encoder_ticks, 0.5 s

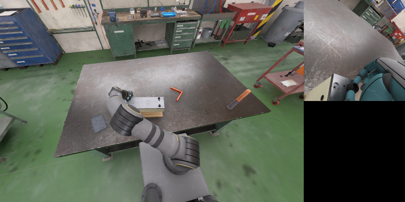R joints -65 55 -42 84 -4 42 82, 530 220 905, 0 0 -100, 77 -64 0, 6, tips 14 26 90, 15 52 92, 5 37 59. Torso joints 588. Base. Camera 12 145 1551, 58 -12 -80, -20 -98 0
1308,2670,1568,3003,1997,2526,2985,6,14,26,90,15,52,92,5,37,59,588,0,0,2048

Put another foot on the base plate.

1308,2670,1568,3003,1997,2526,2984,11,14,22,90,15,57,92,5,37,60,588,0,0,2048
